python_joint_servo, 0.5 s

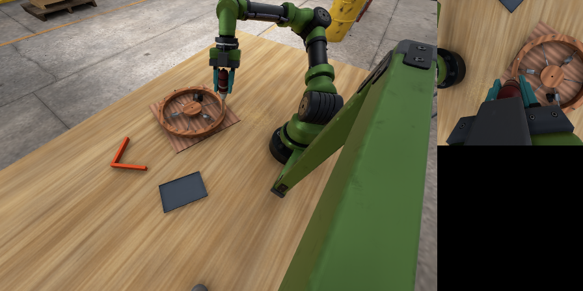R joints 64 73 110 115 -82 109 -93, 303 54 178, -18 32 -93, 90 43 -3, 39. Camera 23 444 534, 34 -44 -83, -79 -61 0
arm.servo_j([1.121, 1.272, 1.921, 2.009, -1.430, 1.908, -1.620])
arm.gripper.move(0.039)

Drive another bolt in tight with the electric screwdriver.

arm.servo_j([1.110, 1.329, 1.937, 2.027, -1.491, 1.927, -1.603])
arm.gripper.move(0.029)
